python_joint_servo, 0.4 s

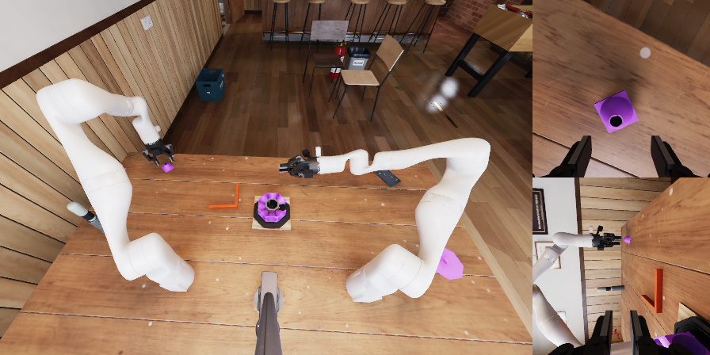R joints -40 78 -60 108 -40 32 46, 487 -49 163, 0 98 -18, 0 -18 -98, 18. L joints -31 51 -13 74 12 57 -10, 590 571 73, 0 0 -100, 44 -90 0, 60. Camera -85 4 819, 62 3 -79, 5 -100 0
right.servo_j([-0.690, 1.364, -1.051, 1.889, -0.699, 0.555, 0.812])
right.gripper.move(0.018)
left.servo_j([-0.545, 0.888, -0.230, 1.287, 0.217, 0.992, -0.174])
left.gripper.move(0.060)

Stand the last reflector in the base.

right.servo_j([-0.691, 1.365, -1.052, 1.890, -0.699, 0.554, 0.813])
left.servo_j([-0.583, 0.914, -0.302, 1.276, 0.288, 0.995, 0.092])
